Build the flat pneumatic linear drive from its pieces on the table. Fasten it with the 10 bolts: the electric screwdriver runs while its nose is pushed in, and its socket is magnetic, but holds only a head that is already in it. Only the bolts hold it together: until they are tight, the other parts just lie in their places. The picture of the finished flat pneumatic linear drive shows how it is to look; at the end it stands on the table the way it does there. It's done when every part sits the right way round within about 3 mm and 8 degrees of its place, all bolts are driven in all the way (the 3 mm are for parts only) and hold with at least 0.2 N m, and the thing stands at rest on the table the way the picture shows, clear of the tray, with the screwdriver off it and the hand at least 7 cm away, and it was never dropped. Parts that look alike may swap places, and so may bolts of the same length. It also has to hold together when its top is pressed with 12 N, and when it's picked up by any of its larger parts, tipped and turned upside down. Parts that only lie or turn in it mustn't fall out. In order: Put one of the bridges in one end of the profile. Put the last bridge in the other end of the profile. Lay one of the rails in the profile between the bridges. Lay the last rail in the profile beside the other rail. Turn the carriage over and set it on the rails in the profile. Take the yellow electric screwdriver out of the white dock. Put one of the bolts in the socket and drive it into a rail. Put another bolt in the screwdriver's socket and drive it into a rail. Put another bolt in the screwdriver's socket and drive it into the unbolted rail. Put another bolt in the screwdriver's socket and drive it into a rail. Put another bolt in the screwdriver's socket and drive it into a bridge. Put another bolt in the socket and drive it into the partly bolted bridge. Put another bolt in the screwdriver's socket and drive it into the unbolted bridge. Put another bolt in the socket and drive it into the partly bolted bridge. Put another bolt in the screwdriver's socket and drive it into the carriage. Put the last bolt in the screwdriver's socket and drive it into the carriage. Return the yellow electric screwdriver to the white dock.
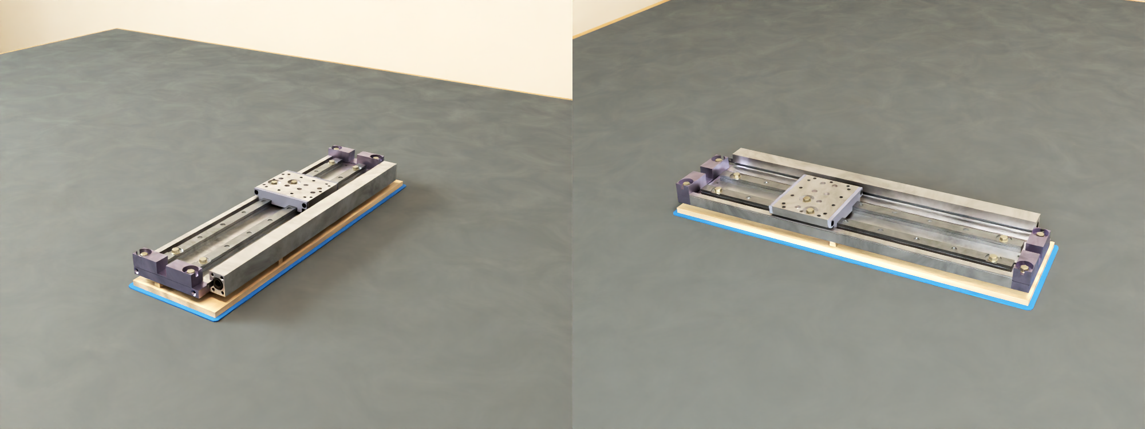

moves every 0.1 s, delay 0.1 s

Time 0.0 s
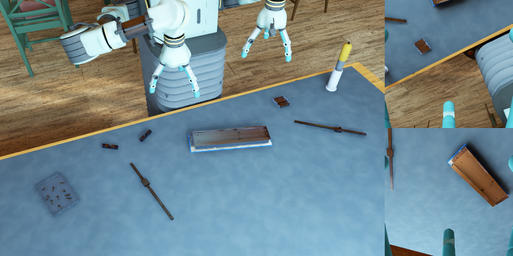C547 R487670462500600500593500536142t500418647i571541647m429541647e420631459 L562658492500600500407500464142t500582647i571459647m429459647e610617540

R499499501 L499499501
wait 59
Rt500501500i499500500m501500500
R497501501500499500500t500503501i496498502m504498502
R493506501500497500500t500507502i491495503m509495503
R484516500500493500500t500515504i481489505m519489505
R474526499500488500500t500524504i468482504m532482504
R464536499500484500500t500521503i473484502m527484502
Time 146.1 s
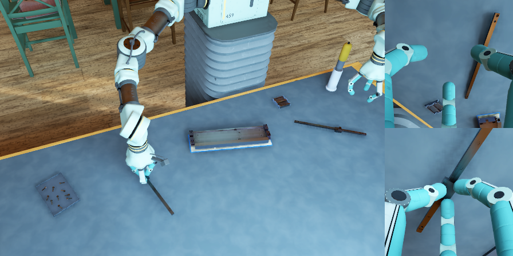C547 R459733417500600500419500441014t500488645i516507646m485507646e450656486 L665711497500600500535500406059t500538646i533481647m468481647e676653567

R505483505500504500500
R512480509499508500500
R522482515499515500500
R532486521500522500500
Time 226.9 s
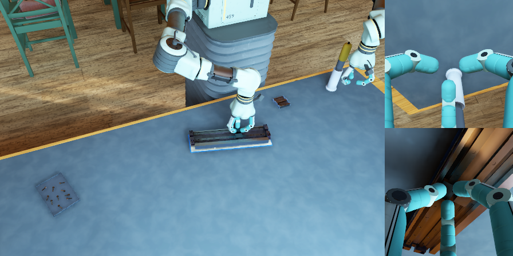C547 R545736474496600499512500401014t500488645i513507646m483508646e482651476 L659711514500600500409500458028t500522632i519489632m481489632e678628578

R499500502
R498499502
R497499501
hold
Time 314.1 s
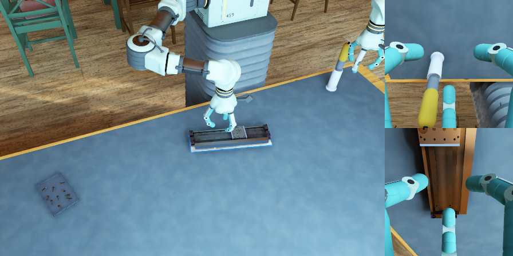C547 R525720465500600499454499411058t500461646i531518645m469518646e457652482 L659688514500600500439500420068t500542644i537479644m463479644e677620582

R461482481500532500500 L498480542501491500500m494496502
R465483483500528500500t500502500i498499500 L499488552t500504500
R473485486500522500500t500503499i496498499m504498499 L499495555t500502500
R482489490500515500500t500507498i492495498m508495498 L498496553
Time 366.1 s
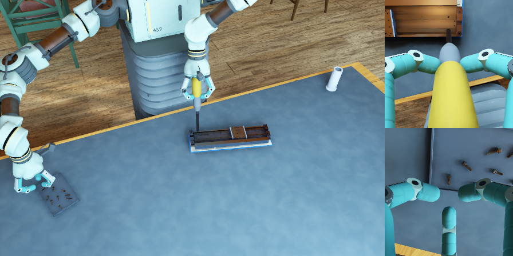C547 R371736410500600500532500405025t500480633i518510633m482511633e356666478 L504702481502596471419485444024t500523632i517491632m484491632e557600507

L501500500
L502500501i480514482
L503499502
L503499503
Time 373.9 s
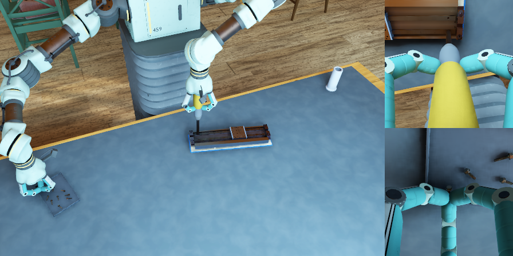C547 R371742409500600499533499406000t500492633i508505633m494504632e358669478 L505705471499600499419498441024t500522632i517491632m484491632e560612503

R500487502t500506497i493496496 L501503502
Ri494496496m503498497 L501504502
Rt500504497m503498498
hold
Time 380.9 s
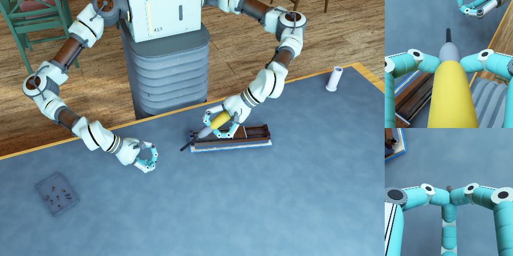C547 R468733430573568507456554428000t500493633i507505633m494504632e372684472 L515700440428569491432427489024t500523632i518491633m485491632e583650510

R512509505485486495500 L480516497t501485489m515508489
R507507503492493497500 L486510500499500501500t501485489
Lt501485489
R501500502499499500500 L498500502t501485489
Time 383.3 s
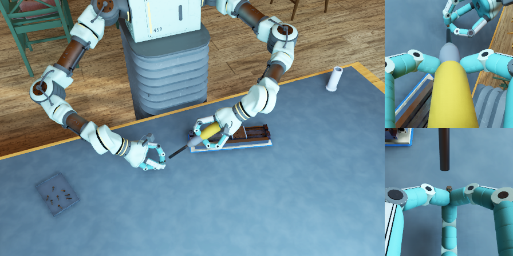C547 R474736432576564508478538410000t500493633i507505633m494504632e376688472 L507707437424565492436424494024t500523632i517491632m484491632e578657507

R508492504
R506494503
R504495501
R502496502
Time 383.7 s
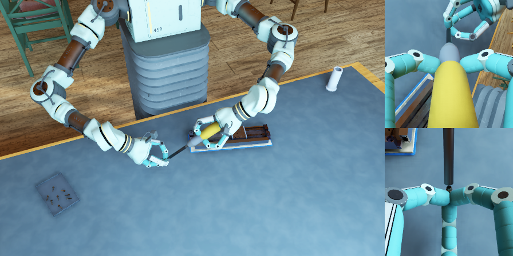C547 R477733433576564508478538410000t500493633i507505633m494504632e376687471 L507707437424565492436424494024t500523632i517491632m484491632e578657507

R502496502
R502498502
R502499502
R503500502 Lt501485490
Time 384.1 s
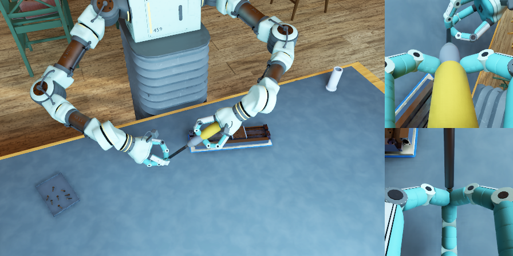C547 R478733433576564508478538410000t500493633i507505633m493504632e377687471 L507707437424565492436424494024t500523632i517491632m484491632e578657507

Lt501485490
R502500502
R501498501499500504500
R500497501498499509500
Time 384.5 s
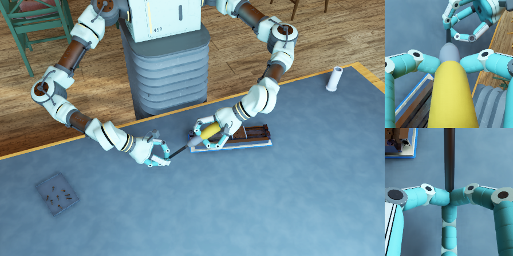C547 R478733433576564508478538410000t500493633i507505633m493504632e377687470 L507707437424565492436424494024t500523632i517491632m484491632e578657507

R500495501497498513500 L501498502505496500500
R500495501497498514500 L501498502511490501500
R500495501497498514500 L501497502517485502500i480514482
R499495500497499513500 L500497502521481503500
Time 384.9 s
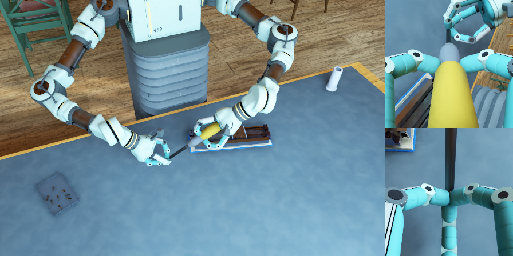C547 R478733433567574507475532409000t500493633i507505633m494504632e379683467 L507707437424565492436424486024t500523632i517491632m484491632e578657507

R499496501497499510500 L499497502524479503500i479514481
L499497503525477503500t501485490
R500498501 L500497503526477502500t501485490e498491498
R501498500 L500497502526476502500t501485490
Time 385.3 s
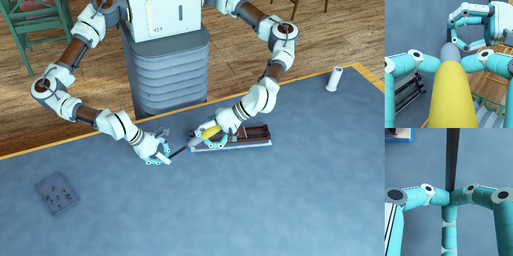C547 R478732433557582506472526407000t500493633i507505633m494504632e382679463 L507707437424565491447431450024t500523632i517491632m484491632e578656507

R501497500 L500497501527476502500t501485490
R500498501 L499498502527476503500t501485490
R500497502 L500498502526477503500t501485490m515508489
R500497502 L500498502526477503500t501485490i479514480
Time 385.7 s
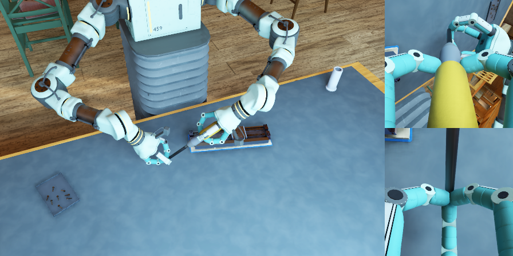C547 R478732433557582506472526407000t500493633i507505633m494504632e383678463 L507706437425565490470453417024t500523632i517491632m484491632e578652507

R501498502 L500498502526476502500t501485490
L499497502527476502500t501485490
R502498501 L499497501526477502500t501485490i479514480
R502497501 L499497501525478503500t501485490
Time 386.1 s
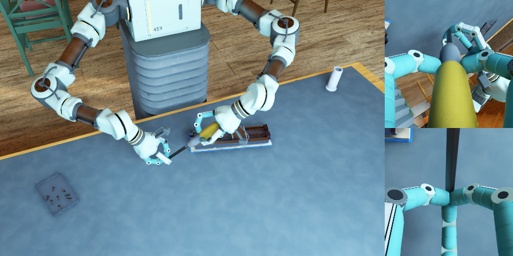C547 R478732433557582506472526407000t500493633i507505633m493504632e383678463 L507706437425566490499483401024t500523632i517491632m484491632e578650506

L500498501523479502500t501485490i479514481e495492496
L500498502522481502500t501485490
R502496502 L499497502518484502500t501485490
R502496502 L499499502514488501500t501485490
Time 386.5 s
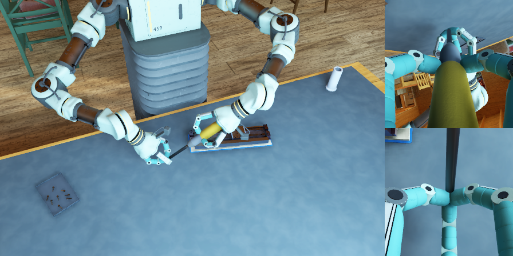C547 R478732433557582506472526407000t500493633i507505633m493504632e383678463 L507706436426566490525514404024t500523632i517491632m484491632e577647506

L499499502508493500500t501485490
R502497501t500505497i494495495m505497496 Lt501485490
L499499502501499500500t501485490
Lt501485490
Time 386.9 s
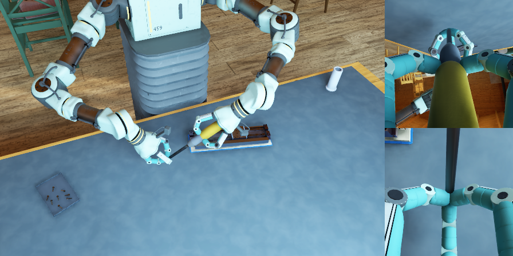C547 R478732433557582506472526408000t500493633i506505633m492505633e383678463 L507706436426567490536526411024t500523632i517491632m484491632e577645505

Rm506496495 Lt501485490
Lt501485490
Lt501485490
R501496502 Lt501485490
Lt501485490
R501497502 Lt501485490
R500498501t500503497i495496496m505497496 Lt501485490
R499498501t500503498i496496497m504497497 Lt501485490
R498500501t500502498i497497497m503498497 Lt501485490
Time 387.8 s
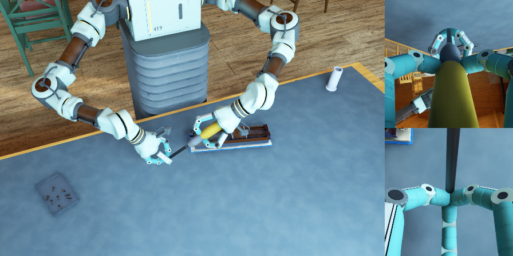C547 R479732433557582506472526407000t500494633i506505633m492505633e383678463 L507706436426566490536527411024t500523632i517491632m484491632e577645505

R496502501i498497498m503498498 Lt501485490
R494504501 Lt501485490
R491506501m501499499 Lt501485490
R489508500 Lt501485490
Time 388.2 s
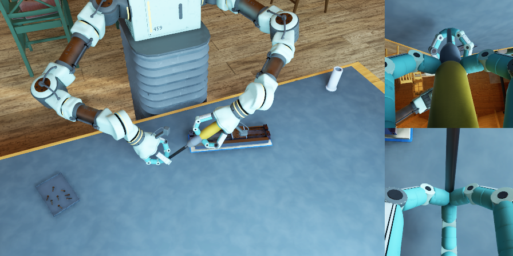C547 R477733433557582506472526407000t500493633i507504634m493504632e382678464 L506706436426566490536527411024t500523632i517491632m484492632e577646505

R488509500t500502499 Lt501485490
R491507500t500502499i497499498m501499500 Lt501485490
R495504501i498499499 Lt501485490
Lt501485490
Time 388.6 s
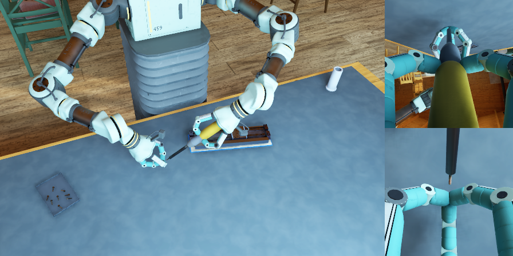C547 R473736432557582506472526407000t500493633i506503633m493504632e380679465 L506706436426567490536527411024t500523632i517491632m484492632e577646505

Rm501499500 Lt501485490
Lt501485490
Lt501485490
Lt501485490
Lt501485490
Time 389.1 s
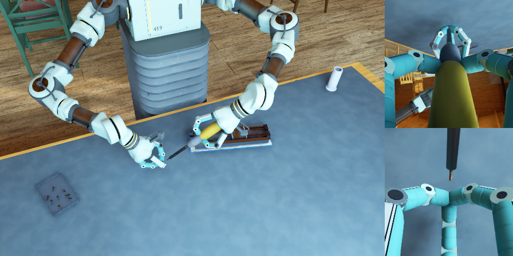C547 R473737432557582506472526407000t500493633i506503633m492505633e380679466 L506706436426567490536527411024t500523632i517491632m484492632e577646505

Lt501485490
Lt501485490
Lt501485490
Lt501485490
Lt501485490
Lt501485490
Lt501485490
Lt501485490
Lt501485490
Lt501485490
Lt501485490
Lt501485490
Lt501485490
Lt501485490
Lt501485490
Lt501485490
Rm501499499 Lt501485490
R497495500t500506496i492496494m507496495 L503495502499500500500t501485490
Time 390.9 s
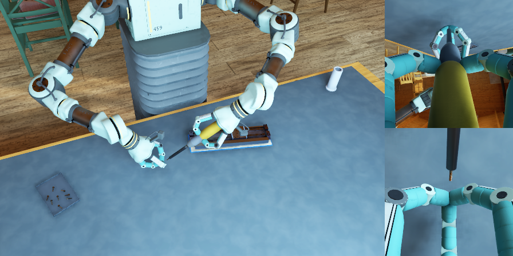C547 R473737432557582506472526407000t500493633i506503633m492505633e380679466 L506706436426567490536527411024t500523632i517491632m484492632e577646505

R493492498501501500500t500511492i486492488m513493489 L508492503t501485490
R485487495503505501500t500513490i484491485m515491487 L517488507496503497500t501485490
R478486492507511503500t500515488i481489481m518489483 L525485511492506494500t501485490
R471487488512521506500t500513490i483490484m516490486 L532485515487510489500t501485490
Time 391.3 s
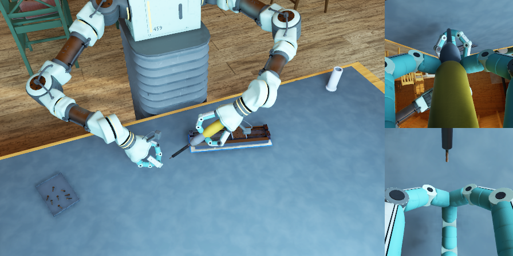C547 R469734431557582506469528409000t500495632i505503633m494504632e378678466 L510704437427568489535523409024t500523632i517491632m484492632e578644506

R469492487518529508500t500515488i481488481m519489483 L534486519483513485500t501485490
R468496485521536509500t500512490i484490484m516490486 L536489522481517482500t501485490
R469499485523540509500t500505495i491494492m509494493 L536489523480519480500t501485490i480513482
R468500484523543510500t500495500i503501499m498500500 L537490523481520479500t501485490
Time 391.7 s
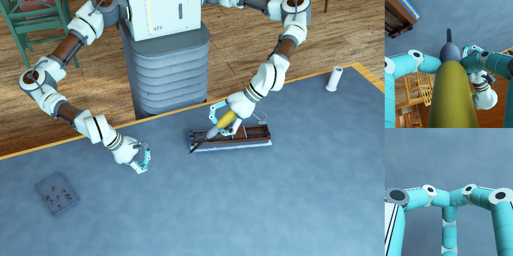C547 R458732425551586505436541435000t500495632i505503633m494504632e374674467 L523700444439578485520498402024t500523632i517491632m484491632e586635514

R469500484522544510500t500497500i502501500m500500501 L536489523482521479500t501485490
R468500485520545510500t500494501i505504500m496502501 L537490523484522479500t501485490i479514481
R468500486519545510500t500498501i502502500m498501501 L537490524485522478500t501485490
R467500486519545510500t500496500i504502500m496502500 L538490524486523478500t501485490
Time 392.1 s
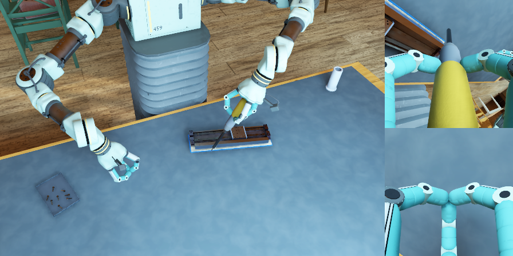C547 R446733419542590503410543492004t500490633i509505632m491505633e372672467 L537697451456588481490474404024t500523632i517491632m484491632e592626523

R467500485518546510500t500499500i501501500m499501500 L537489524487524478500t501485490i480514482e507474522
R468500485517546510500t500496500i503502500m497502500 L537490524490524477500t501485490
R468500485515547509500t500498500i501501500m499501500 L536491524491524477500t501485490i479514481
R468501485514547509500t500497500i503501500m497502500 L535492524493524477500t501485490e507488521
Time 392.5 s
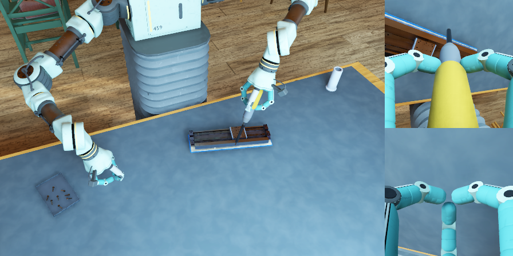C547 R434733413533594503419527552010t500486633i511507632m489507633e371670467 L551694460476594476454467417024t500523632i517491632m484491632e596616532

R467500484513547509500t500499500i501501500m498501500 L535493524494524477500t501485490e510497522
R468500484512547509500t500498500i502501500m497501500 L531497521495521479500t501485490
R469499484511548509500m499500500 L526502518497517483500t501485490e509506513
R469500485510548509500t500498500i502501500m498501500 L517507513498512488500t501485490
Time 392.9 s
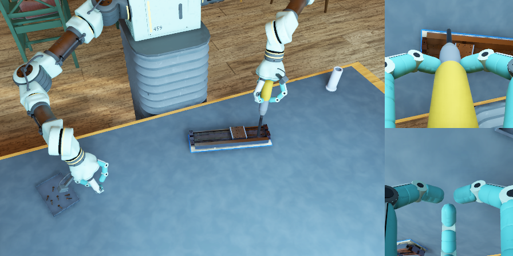C547 R421734407524597502462508592015t500484633i513508632m486508633e371669467 L564693467495596473425478437024t500523632i517491632m484491632e599613541

R469499485508549509500m499501500 L509509508t501485490
R468500485507549509500t500498500i502501500m498501500 L503507503500503497500t501485490
R468500484506549509500 Lt501485490
R468501485505549508500t500498500i502501500m498501500 Lt501485490
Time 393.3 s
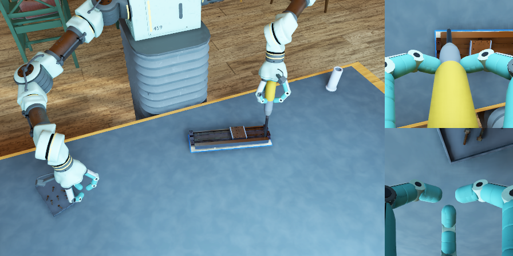C547 R409735401514599501522496597019t500482633i515509633m485509633e372668466 L568697470501596472419484444024t500523632i517491632m484491632e601615543

R469501485503549508500m499501500 L499498502t501485490
R470501486502547508500t500498500i502501500m498501500 Lt501485490
R472500487501543507500 Lt501485490
R478499490501534506500 Lt501485490
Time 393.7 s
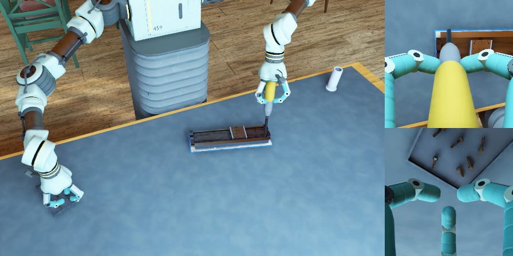C547 R397736395505600500574497567023t500480633i517510633m483510633e375668464 L567697470501596472419485444024t500523632i517491632m484491632e601615543

R484498494500524504500 Lt501485490
R491498498500513502500 Lt501485490
Lt501485490
Lt501485490
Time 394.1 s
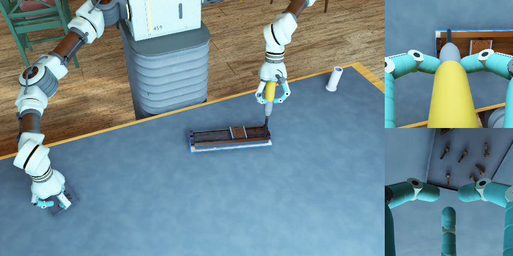C547 R392736393501600499590500543025t500480633i518510633m482510633e378667462 L567697470501596472419485444024t500523632i517491632m484491632e601615543

Lt501485490
Lt501485490i479514480
Lt501485490
Lt501485490
Lt501485490
Lt501485490
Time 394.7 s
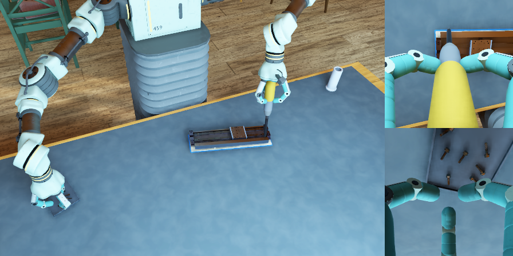C547 R392736393501600499590500543025t500480633i518510633m482510633e378667462 L567697470501596472419485444024t500523632i517491632m484491632e601615543

Lt501485490
Lt501485490
Lt501485490
Lt501485490
Lt501485490
Lt501485490
Lt501485490
Lt501485490
Lt501485490
Lt501485490
Lt501485490
Lt501485490
Lt501485490
Lt501485490
Lt501485490
Lt501485490
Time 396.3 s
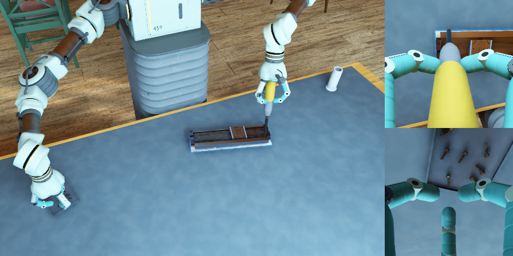C547 R392736393501600499590500543025t500480633i518510633m482510633e378667462 L567697470501596472419485444024t500523632i517491632m484491632e601615543

Lt501485490
Lt501485490
Lt501485490
Lt501485490
Lt501485490
Lt501485490
Lt501485490
Lt501485490
Lt501485490
L500498502t501485490
L499498508t501485490e504508504
L499499516t501485490
L498500529499500500500t501485490i479514481e512512519
L498500538t501485490
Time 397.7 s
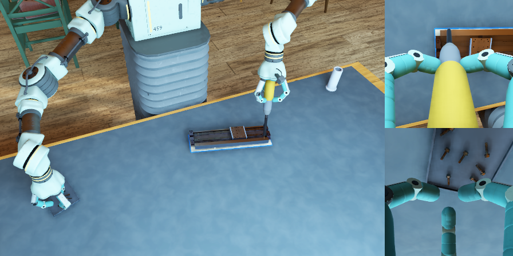C547 R392736393501600500590500543025t500480633i518510633m482510633e378668462 L567697472501596472419485444024t500523632i517491632m484491632e602617545

L497504541499499500500t501485490
L497508537t501485490e511517523
L498510525t501485490
L499510514t501485490
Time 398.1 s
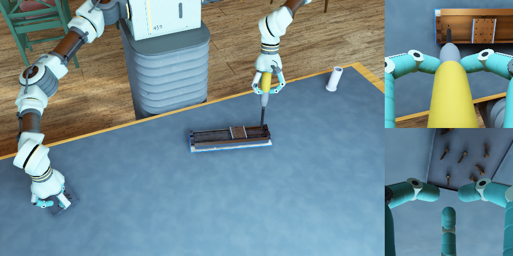C547 R392736393501600499590500543025t500480633i518510633m482510633e378667462 L566699485501596471419484444024t500523632i517491632m484491632e607620555

L499506505t501485490i479514480
L499504502t501485490
R500499501 Lt501485490
Lt501485490
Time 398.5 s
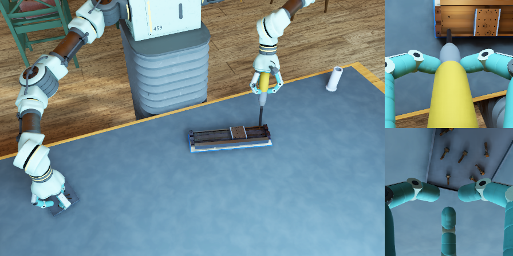C547 R392736393501600499590500543025t500480633i518510633m482510633e378667462 L566702488501596471419484443024t500523632i517491632m484491632e608624557

Lt501485490
Lt501485490
Lt501485490
Lt501485490
L499499500500500499500t501485490
Lt501485490
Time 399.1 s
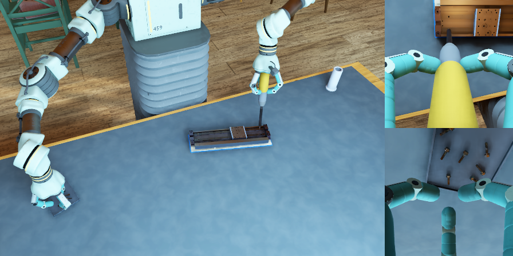C547 R392736392501600499590500543025t500480633i518510633m482510633e378667462 L566703488501596471419484443024t500523632i517491632m484491632e608624557

L501500500t501485490
L502499501t501485490
L503499502t501485490
Lt501485490
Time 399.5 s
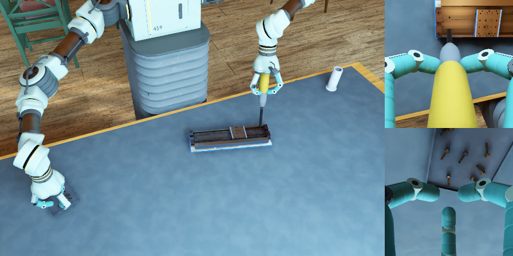C547 R392736393501600499590500543025t500480633i518510633m482510633e378667462 L566703488502596471419485444024t500523632i517491632m484492632e608624556

L499499502t501485490
L495499501t501485490
L494498501t501485490i479514481
L496498502t501485490i480514482
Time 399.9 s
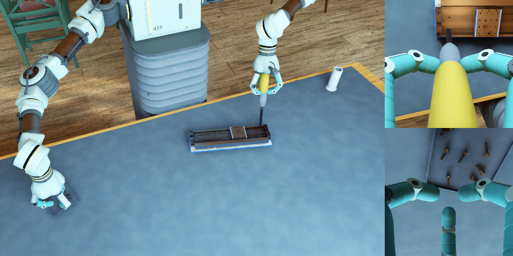C547 R392736393501600499590500543025t500480633i518510633m482510633e378667462 L566703488502596471419485443024t500523632i517491632m484491632e608624556

L501499503t501485490i480514481
L505499503t501485490
L505498503t501485490i479514481
L503498503t501485490i479514480
